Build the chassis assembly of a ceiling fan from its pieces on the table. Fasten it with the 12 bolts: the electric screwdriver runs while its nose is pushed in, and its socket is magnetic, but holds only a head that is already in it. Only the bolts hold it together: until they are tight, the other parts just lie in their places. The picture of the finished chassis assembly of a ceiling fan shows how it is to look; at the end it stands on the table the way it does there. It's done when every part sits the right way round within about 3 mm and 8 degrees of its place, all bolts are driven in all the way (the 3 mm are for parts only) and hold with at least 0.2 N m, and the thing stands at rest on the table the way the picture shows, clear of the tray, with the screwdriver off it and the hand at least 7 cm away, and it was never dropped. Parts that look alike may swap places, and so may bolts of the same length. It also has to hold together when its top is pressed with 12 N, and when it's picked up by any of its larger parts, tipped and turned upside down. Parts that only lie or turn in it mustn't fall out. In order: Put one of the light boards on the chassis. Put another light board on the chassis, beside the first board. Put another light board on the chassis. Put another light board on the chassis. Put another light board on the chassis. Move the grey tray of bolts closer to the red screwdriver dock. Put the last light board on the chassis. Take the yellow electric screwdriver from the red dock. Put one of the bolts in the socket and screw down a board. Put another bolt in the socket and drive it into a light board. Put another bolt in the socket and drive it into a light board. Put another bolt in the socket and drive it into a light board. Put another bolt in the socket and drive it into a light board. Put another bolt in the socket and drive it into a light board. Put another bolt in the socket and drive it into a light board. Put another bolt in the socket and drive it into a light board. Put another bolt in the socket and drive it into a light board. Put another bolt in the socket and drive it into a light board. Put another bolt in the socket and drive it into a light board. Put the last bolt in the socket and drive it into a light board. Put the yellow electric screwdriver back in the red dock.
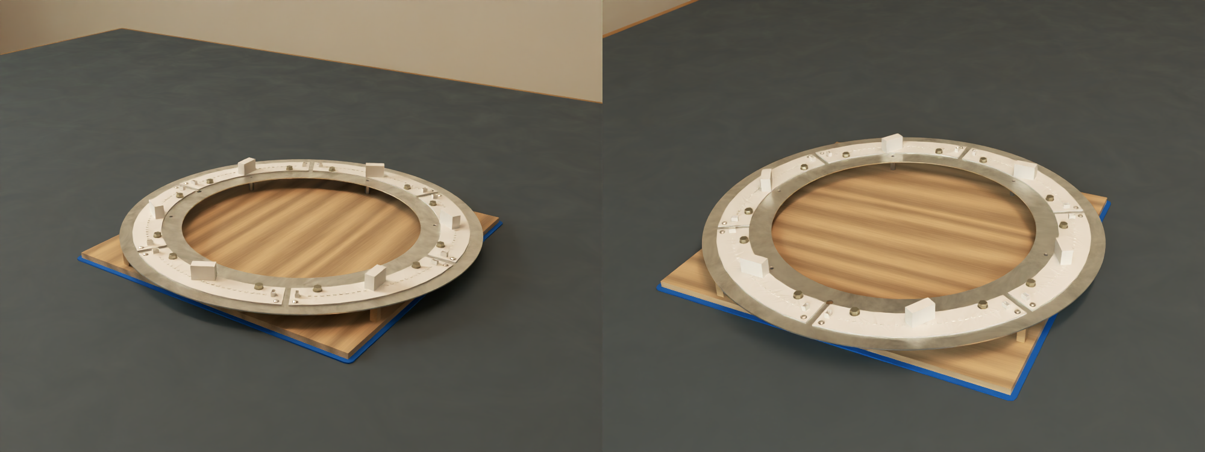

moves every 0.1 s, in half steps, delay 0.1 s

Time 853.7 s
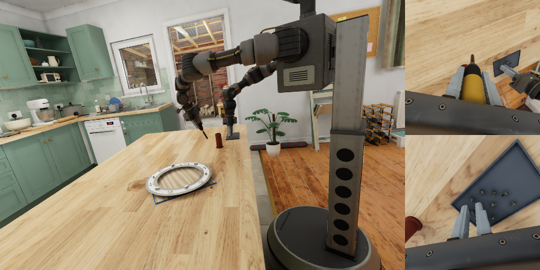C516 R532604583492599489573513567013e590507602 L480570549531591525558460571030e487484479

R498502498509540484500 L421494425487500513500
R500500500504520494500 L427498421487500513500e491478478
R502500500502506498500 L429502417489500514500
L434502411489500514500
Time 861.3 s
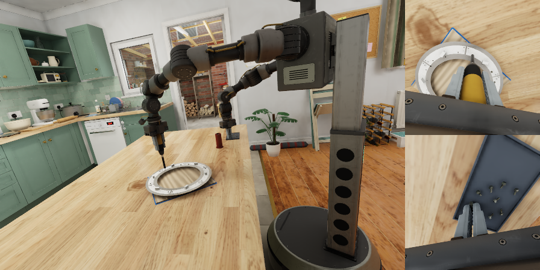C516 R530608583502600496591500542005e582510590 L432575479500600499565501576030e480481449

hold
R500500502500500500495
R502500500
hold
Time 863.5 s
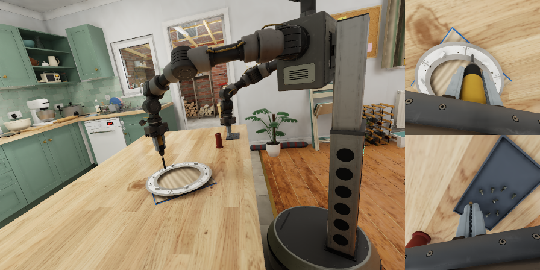C516 R531604584495600491578509562002e586506596 L432576479500600498565501576030e480482450

R506492500493420536500
R506492502496418540500
R506494500498418542500 L500506500
R506494500502418546500
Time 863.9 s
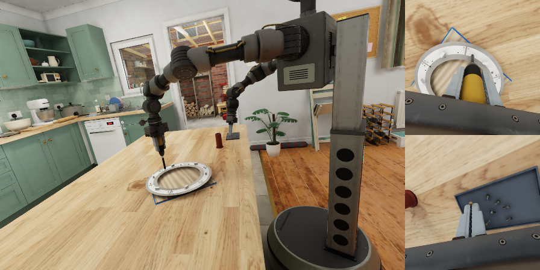C516 R532602584477595479524526593002e598504610 L432576479500600498565501576030e480482450

R506492500508422548500 L500506498
R506490500510426550500
R506490500512432549500e541496528 L500506498
R504494502512442545500
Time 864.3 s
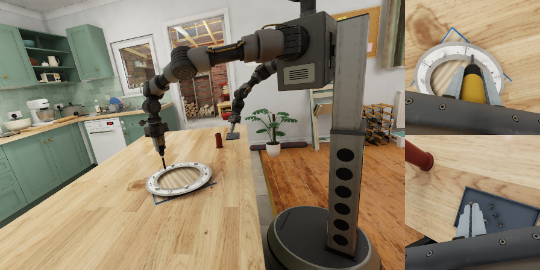C516 R534600584459584466455514588002e611503620 L432577479500600499565501576030e480482450

R502496502511460534500 L500508500
R502500502507476520500
L500508500
hold
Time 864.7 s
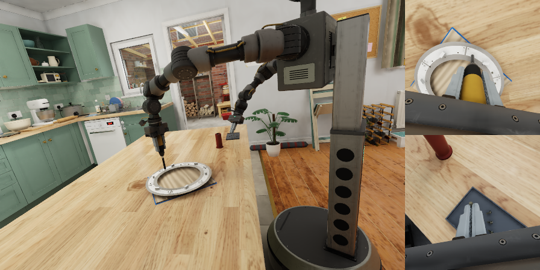C516 R534599584453579461436500577002e614503622 L432577479500600498565501576030e480483450

L500508500
L502508500
hold
hold
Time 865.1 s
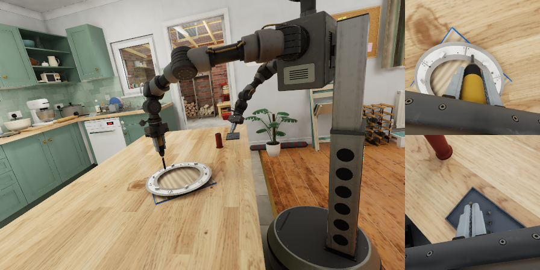C516 R534599584453579461436500577002e614504622 L432577479500600498565502576030e480483450

hold
R498500500 L502508500
hold
L502508500
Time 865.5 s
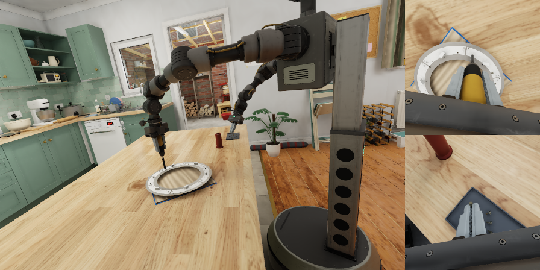C516 R534599584453579461436500577002e614504622 L432577479500600498564502576030e480483450

hold
L502510500
hold
L502508500502500498500
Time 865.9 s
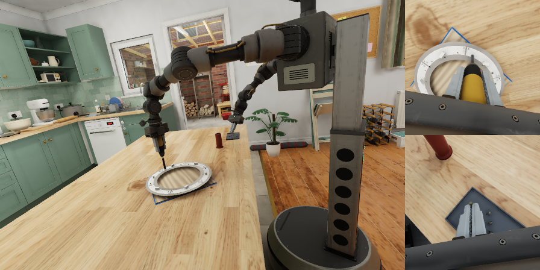C516 R534599584453579461436500577002e614504622 L432577479500600498564502576030e480483450

hold
hold
L502508500
L502508498
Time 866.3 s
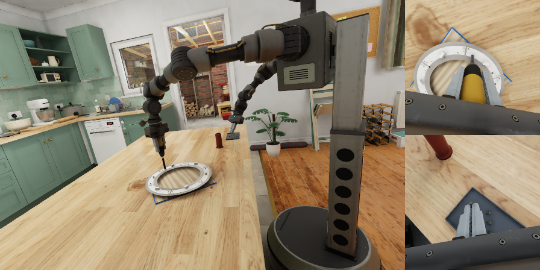C516 R534599584453579461436500577002e614504622 L432577479500600499564501576030e480483450

hold
hold
hold
hold
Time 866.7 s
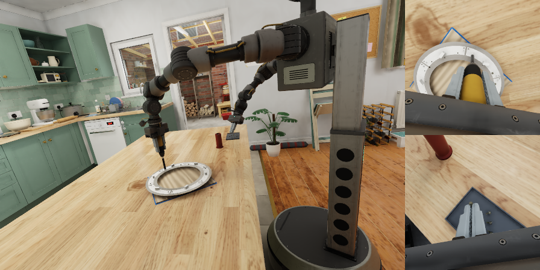C516 R534599584453579461436500577002e614504622 L432577479500600499564501576030e480483450

hold
hold
hold
hold
